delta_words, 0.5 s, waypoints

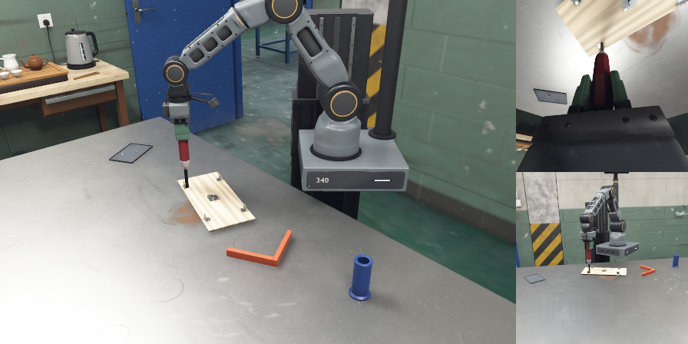R -231 522 1239, 0 100 0, 11 0 -99, 28. Base. Camera 1477, -1 47 88, 100 2 0

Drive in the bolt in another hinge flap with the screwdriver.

R right 1 down 9 cw 1 close 28 B500500500
